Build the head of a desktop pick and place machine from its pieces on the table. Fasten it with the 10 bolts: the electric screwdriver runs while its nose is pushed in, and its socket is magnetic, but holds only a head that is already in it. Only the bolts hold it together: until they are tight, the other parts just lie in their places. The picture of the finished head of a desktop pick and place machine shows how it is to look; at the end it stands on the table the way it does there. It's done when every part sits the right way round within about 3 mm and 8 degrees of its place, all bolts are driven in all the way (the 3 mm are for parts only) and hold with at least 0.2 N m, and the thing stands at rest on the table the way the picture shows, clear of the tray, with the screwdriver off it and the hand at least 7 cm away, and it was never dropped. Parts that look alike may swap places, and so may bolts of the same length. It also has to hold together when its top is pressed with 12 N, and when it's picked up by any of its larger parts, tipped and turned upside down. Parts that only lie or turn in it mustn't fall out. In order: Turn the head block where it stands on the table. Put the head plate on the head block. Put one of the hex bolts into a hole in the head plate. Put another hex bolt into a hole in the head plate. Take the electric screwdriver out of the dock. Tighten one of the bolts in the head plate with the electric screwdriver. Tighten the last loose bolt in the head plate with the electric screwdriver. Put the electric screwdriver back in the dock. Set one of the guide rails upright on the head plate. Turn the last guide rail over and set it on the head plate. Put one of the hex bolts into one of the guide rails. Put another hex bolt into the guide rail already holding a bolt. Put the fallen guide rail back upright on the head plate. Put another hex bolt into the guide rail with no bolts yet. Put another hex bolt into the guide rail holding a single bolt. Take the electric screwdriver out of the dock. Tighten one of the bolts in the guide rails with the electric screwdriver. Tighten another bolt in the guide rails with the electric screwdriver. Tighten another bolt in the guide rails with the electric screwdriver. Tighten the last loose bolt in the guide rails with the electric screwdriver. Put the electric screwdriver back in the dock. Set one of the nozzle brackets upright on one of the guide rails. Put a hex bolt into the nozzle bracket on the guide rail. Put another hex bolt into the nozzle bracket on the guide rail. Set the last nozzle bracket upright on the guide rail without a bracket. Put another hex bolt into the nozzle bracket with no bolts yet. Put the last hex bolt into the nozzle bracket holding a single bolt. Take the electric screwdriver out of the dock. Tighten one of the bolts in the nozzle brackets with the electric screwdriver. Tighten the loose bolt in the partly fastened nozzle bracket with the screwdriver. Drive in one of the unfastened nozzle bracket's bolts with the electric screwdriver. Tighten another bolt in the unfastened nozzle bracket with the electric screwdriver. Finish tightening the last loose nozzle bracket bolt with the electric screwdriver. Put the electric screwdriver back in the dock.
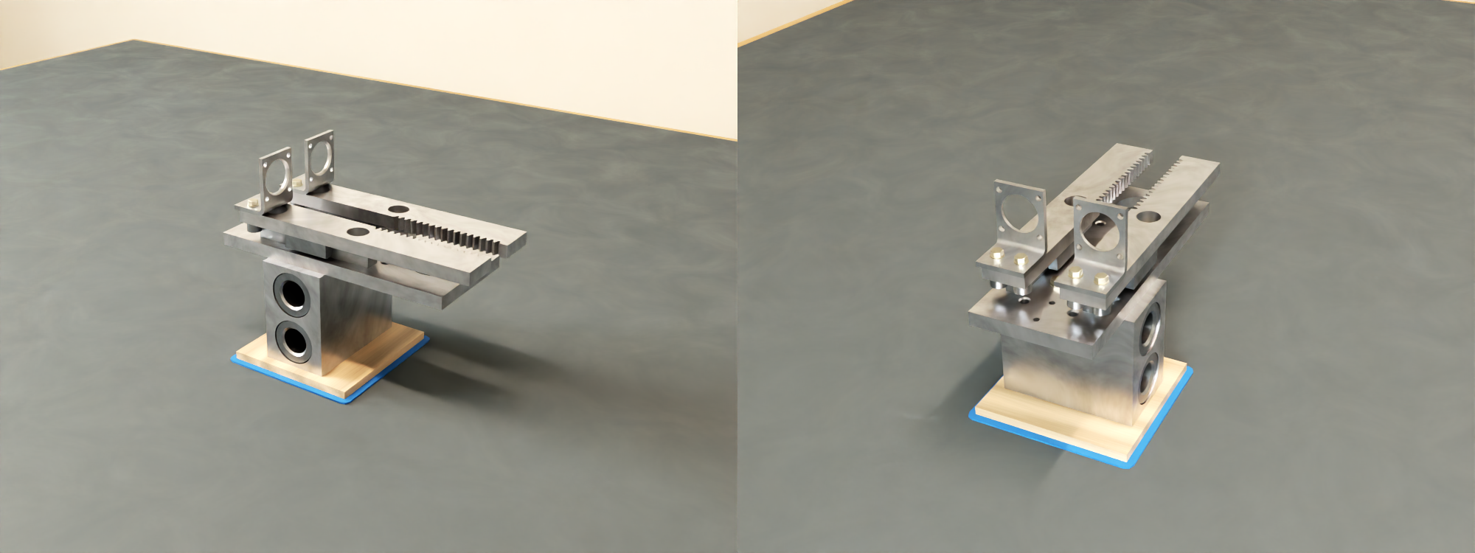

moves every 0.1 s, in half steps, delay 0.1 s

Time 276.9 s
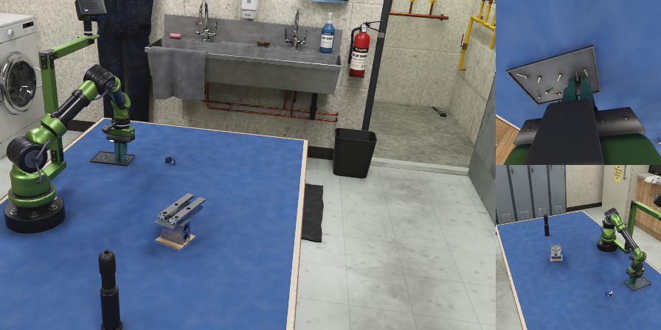C525 R388707688498599489598500480011e390611627

R500502500500500500500
hold
hold
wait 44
R502494500
R502482498
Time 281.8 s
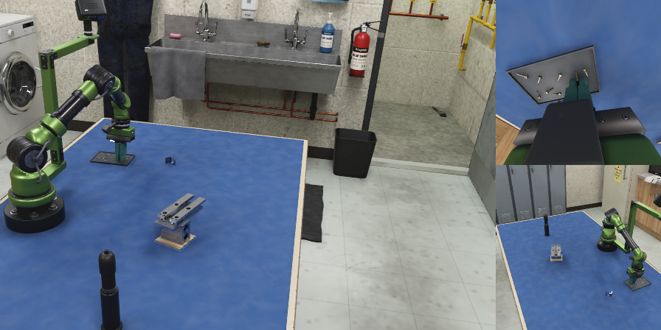C525 R388707688498599489598500480006e390611628

R518474488497498495500
R545474469489492488500
R567480450485488485500
R581486437482486481500
R586492432480486480500
